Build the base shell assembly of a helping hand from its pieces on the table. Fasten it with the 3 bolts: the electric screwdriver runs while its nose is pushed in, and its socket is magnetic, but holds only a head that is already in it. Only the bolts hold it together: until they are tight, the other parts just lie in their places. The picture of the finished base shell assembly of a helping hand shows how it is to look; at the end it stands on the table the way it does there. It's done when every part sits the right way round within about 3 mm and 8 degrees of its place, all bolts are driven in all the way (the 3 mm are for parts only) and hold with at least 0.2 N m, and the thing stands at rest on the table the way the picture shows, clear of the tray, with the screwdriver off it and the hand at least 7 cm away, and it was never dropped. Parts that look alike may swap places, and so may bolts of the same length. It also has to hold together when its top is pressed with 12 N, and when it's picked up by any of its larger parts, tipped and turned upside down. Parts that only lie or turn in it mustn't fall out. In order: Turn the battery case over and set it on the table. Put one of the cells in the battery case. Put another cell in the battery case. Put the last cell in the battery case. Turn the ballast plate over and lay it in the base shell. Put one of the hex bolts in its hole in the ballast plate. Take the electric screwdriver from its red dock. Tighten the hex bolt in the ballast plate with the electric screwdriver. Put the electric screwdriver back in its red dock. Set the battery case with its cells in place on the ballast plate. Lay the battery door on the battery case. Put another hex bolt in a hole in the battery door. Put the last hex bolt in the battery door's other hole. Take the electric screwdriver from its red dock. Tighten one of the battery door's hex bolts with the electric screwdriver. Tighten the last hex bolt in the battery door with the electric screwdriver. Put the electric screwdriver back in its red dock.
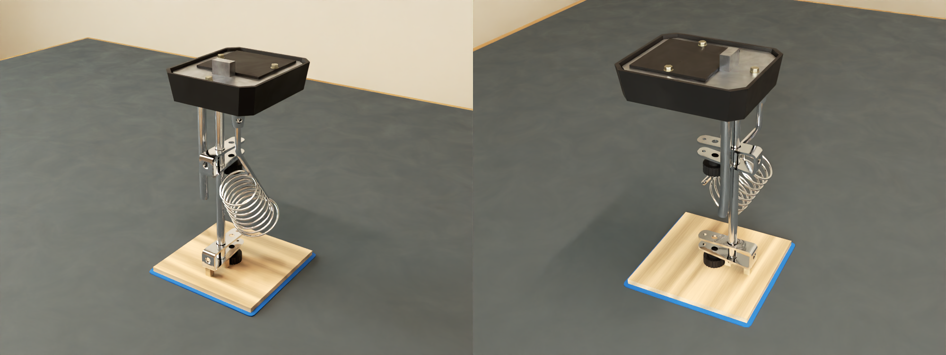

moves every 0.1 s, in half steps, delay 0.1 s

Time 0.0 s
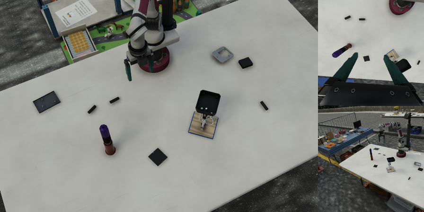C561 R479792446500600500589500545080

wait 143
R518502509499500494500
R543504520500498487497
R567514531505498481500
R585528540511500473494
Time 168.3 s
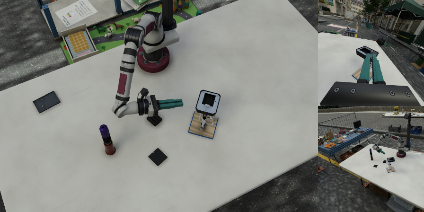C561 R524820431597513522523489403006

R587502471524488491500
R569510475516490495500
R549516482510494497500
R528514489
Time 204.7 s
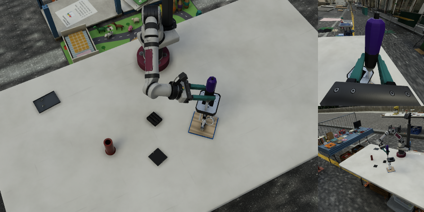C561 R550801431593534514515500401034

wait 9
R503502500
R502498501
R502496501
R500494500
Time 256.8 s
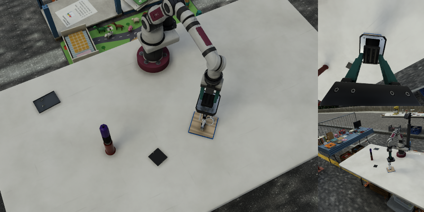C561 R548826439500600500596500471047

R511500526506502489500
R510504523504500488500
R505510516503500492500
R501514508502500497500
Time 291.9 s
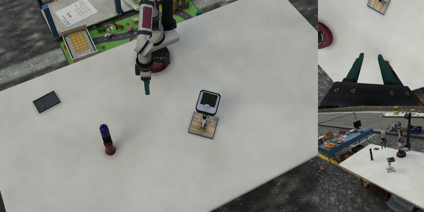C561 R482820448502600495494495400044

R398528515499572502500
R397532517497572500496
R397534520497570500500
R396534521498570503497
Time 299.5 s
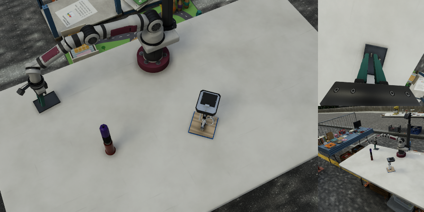C561 R355878463489599490435500576014

R495518496
R498514499499500502503
R498508499
R500502500500500500500
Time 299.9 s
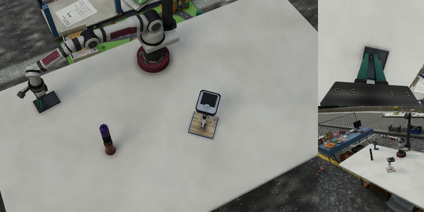C561 R354881462488599490435500576014

R500500500
R500500500500500500495
hold
hold
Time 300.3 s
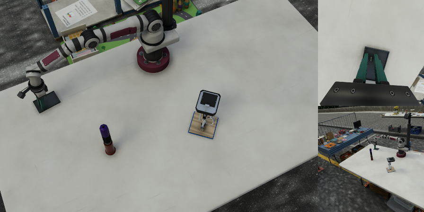C561 R354882462488599490435500576017

R500500500500500500489
hold
hold
hold
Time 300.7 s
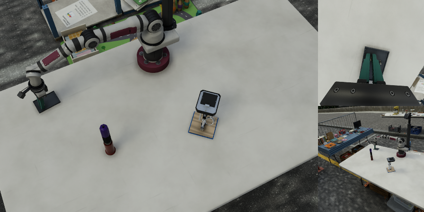C561 R354882462488599490435500576006

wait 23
R502496501
R512476504501498496500
R528458506502494491500
R556454510502486484500
R579456512503480477500
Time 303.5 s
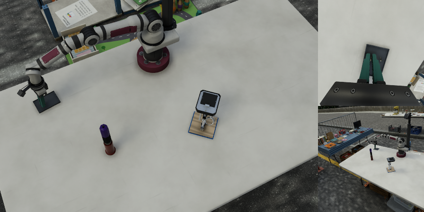C561 R358876463492599490432502574006

R590456514502476474500
R597454511498474473500
R604456502495470474500
R608456494492466474500
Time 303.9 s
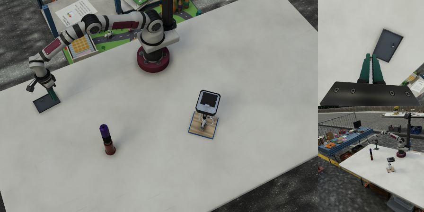C561 R375867465508599490423513562006

R606456490489466474500
R603454490485466473500
R603454490482464474500
R605456487479462474500
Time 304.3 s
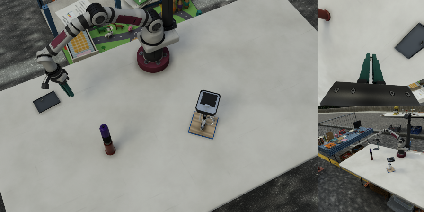C561 R400856464529595486413533537006

R605458482478462476500
R603460480475462476500
R605460482471462475500
R607460481469462474500
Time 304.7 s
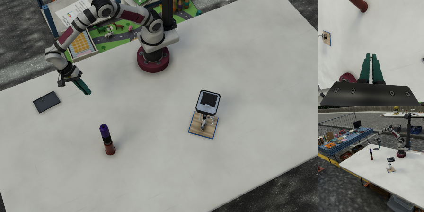C561 R422848460548585481414550505006

R609460483468464476500
R608460484467466475500
R607462486465466473500
R605462485464466475500
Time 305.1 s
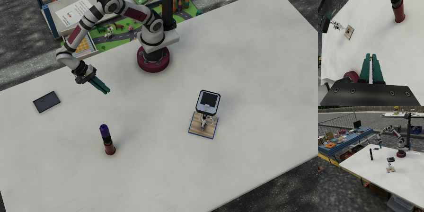C561 R443840458565573478424560474006

R605462485462468474500
R605464487463470472500
R604466489465472473500
R606468490464472475500
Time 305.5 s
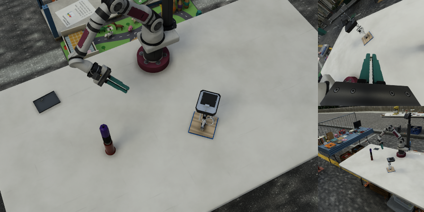C561 R466832455582553479445560442006

R607470491464472475500
R606472493465474473500
R603472493467474475500
R603474493468474476500
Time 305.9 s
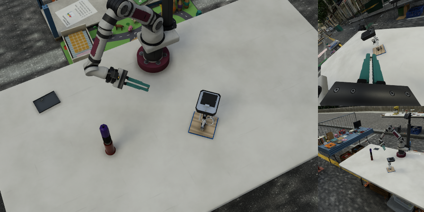C561 R492825453594530487473548416006

R603480493470474477500
R604486492471474478500
R606492493470474480500
R606498493469474481500
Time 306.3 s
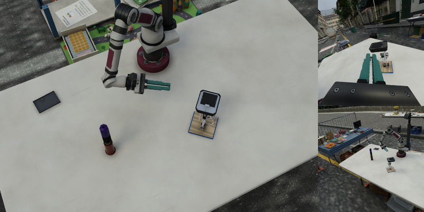C561 R511822452599515500495533406006

R600504491472476484500
R587508488475478486500
R564514489480484490500
R543516490486492492500
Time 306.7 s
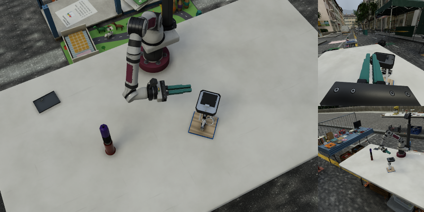C561 R534823450598504519519510402006

R520512493
hold
R500500500499500502500
hold
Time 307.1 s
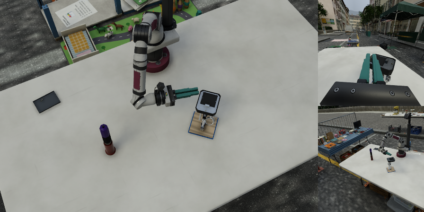C561 R538825449598503521521505402006

hold
hold
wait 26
R509504494
R528508486
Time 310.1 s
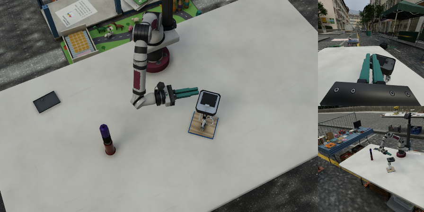C561 R539825448598503521521505402006

R533514483
R524522488
R512522494
R504514498
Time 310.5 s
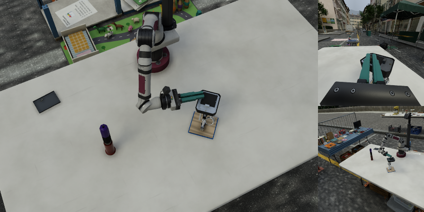C561 R544828446598503522521505402006

R500506500
R500504500
hold
R500502500
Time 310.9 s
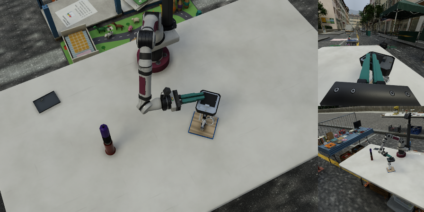C561 R544830446598503521521505402006

R500502500
hold
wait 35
R500502500
hold
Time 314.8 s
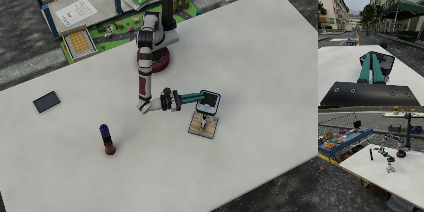C561 R544830446598503521521505402006

R500502500
R498502499
R498502499
R500502500
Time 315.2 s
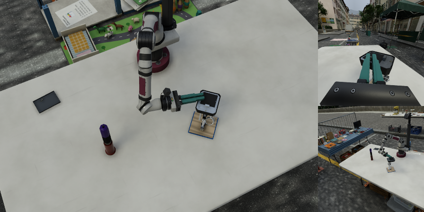C561 R544831446598503521521505402006

R500502500
hold
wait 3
R500500500500500500515
R500500500500500500506
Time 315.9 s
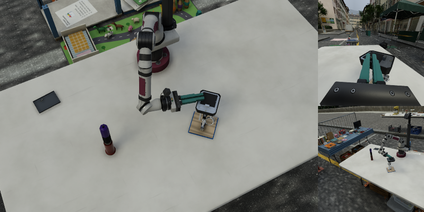C561 R544831446598503521521505402006

hold
hold
hold
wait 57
R496494502
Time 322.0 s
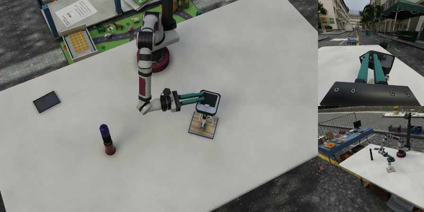C561 R544831446598503521521505402012

R484478505500504500500
R465468506500508503500
R437472507498514506500
R413482509494518508505
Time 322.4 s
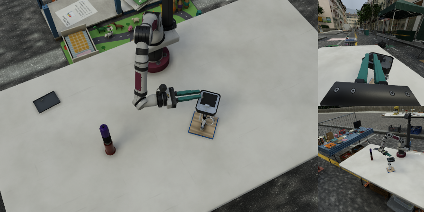C561 R539826446599505516516505401012

R400490509490520510500
R397496510486518512500
R398502508483516515500
R400506506484514518500
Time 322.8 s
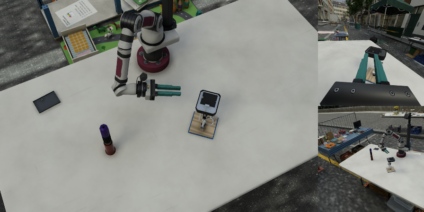C561 R514824448599515498499495400017

R395506505481514521500
R392508506480512523500
R396514511479508527503
R399516516480506530500
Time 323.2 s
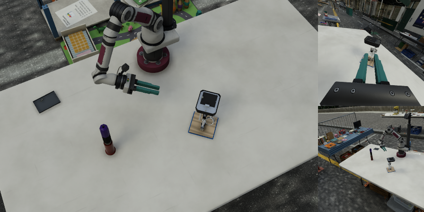C561 R494826450595527487492482402017

R401516518481504531500
R402516516483502532497
R401520515485500533500
R401524515485498533500
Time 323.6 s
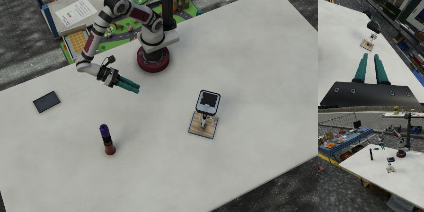C561 R472829453586546479495467406020

R401526518486494535500
R400528522489494537500
R399528526492492537500
R398528528493490535500
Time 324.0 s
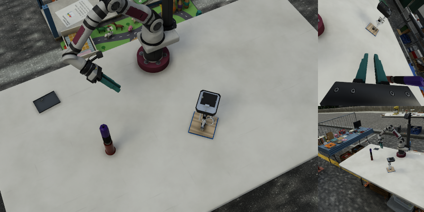C561 R451835457573564476508458410017

R398530525493488535500
R398530525496488535503
R397528527498488536500
R397530530499486534500
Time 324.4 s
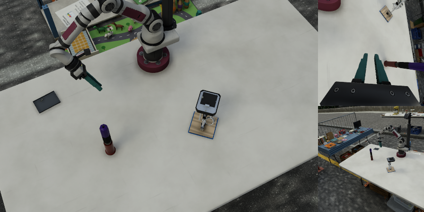C561 R426841464556580480528458413020

R396536531500484533500
R397540530503484532500
R397538527504486531500
R396538524503486530505
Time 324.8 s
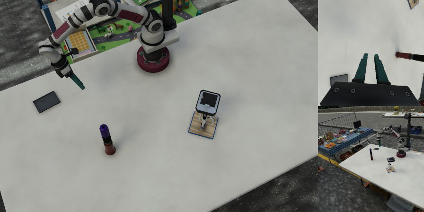C561 R407848469541590485544466417020

R397542522503484530500
R400544519505484529500
R399544514505486529500
R398544508503486530497
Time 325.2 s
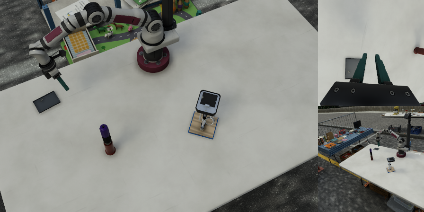C561 R385857473524597491559478422025

R396544504503486530500
R399544501503486530500
R411540498502490527500
R426536494502492524500
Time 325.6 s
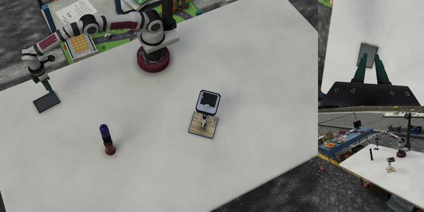C561 R362867474504600495570494429022

R444532495501494518500
R464526498499496512500
R481516498
R491506498499500504500
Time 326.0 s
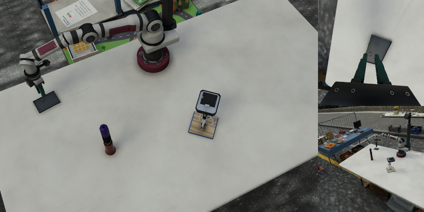C561 R354872474496600495573499432022

hold
hold
R500500500
hold
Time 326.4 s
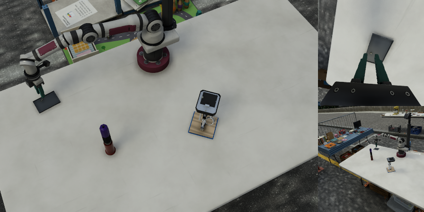C561 R354872473495600495573500431022

hold
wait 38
R500502500500502500493
R496514495499516502500
R493528492499530502490
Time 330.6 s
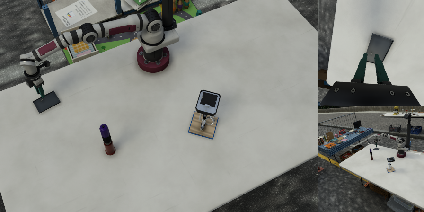C561 R354873473495600495571500430022

R493532492499530502500
R495530494499524502500
R498524496
R501516498499504502500
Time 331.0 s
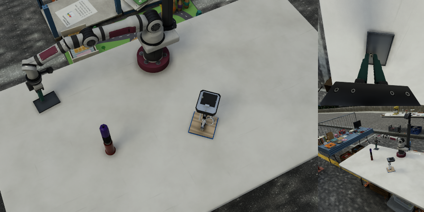C561 R353879472493600496556500417012

R502508497
R501504496500500500500
R502502497
R504500495
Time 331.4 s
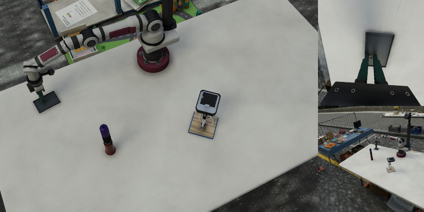C561 R353881471492600496555500417013

R504500495
R502500497
R502496497
R502492497500502500503
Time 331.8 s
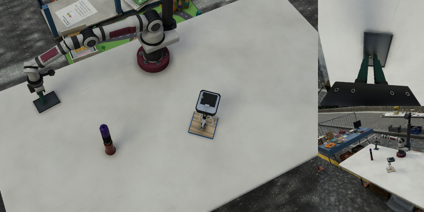C561 R354881471492600495555500417012

R502482501500508500500
R502474504501516498508
R506468505501526498500
R511468506501530498500
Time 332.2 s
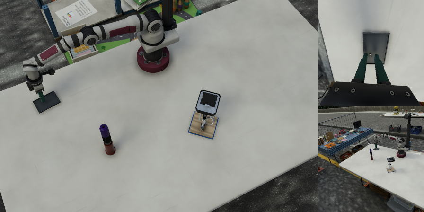C561 R354877471493600496548500412021

R508476506501524498500
R505486504500514497500
R502492501
R502498501500502500504
